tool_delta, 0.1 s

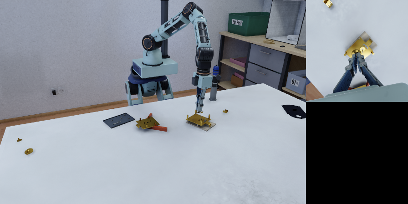R 238 576 1142, -4 100 -4, 30 -3 -95, 3. Base. Camera 663, 0 43 90, 100 1 0

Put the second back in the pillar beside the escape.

R503495519503502503497
